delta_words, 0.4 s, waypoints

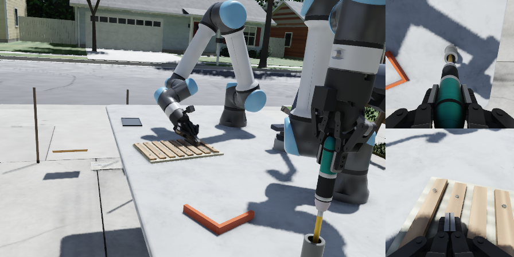R 41 407 1314, 59 52 -62, -73 1 -68, 0. L 261 182 555, -4 100 0, 31 1 -95, 29. Camera 443, 2 26 96, 100 -7 0

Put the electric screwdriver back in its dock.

R right 1 down 6 tipaway 1 L down 44 cw 1 close 10
